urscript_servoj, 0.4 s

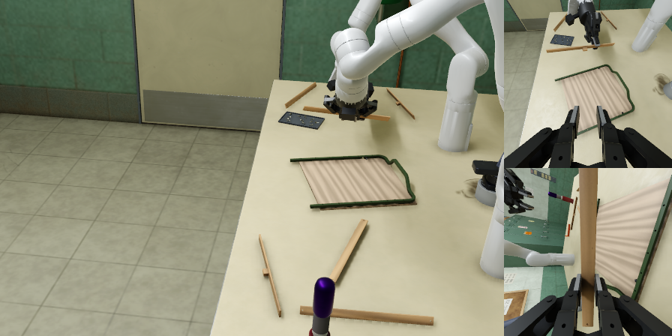R joints -41 51 -30 114 -39 63 68, 385 -197 160, -19 89 -41, 26 -35 -90, 18. L joints -18 23 -27 104 -39 61 110, 443 110 278, -7 -68 -73, -100 9 0, 26. Camera 543 1535 884, 9 -87 -48, -99 -12 3
servoj([-0.7127, 0.8834, -0.5161, 1.9814, -0.6760, 1.0934, 1.1893]) # right
rq_move(203) # right
servoj([-0.3212, 0.3930, -0.4634, 1.8130, -0.6759, 1.0705, 1.9126]) # left
rq_move(178) # left

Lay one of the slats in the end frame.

servoj([-0.6627, 1.0533, -0.6606, 2.1010, -0.9954, 0.9195, 1.2961]) # right
rq_move(255) # right
servoj([-0.3495, 0.4820, -0.4476, 1.8576, -0.8030, 1.0688, 1.8134]) # left
